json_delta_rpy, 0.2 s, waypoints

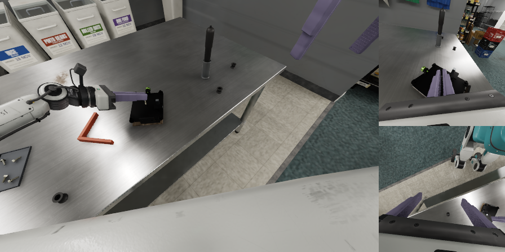R 377 -339 334, 0 0 -100, 0 100 0, 128. L 580 103 80, 35 -82 -46, -81 -51 28, 7. Camera 140 -12 480, 55 -9 -83, -17 -99 0

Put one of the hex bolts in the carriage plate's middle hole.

{"right": {"position": {"x": 0.1, "y": 0.0, "z": -0.1}, "rotation": {"roll": -0.1, "pitch": 0.1, "yaw": -0.1}}, "left": {"position": {"x": -4.5, "y": -0.5, "z": 1.9}, "rotation": {"roll": -5.0, "pitch": -15.0, "yaw": -4.4}, "grip": 0.00}}
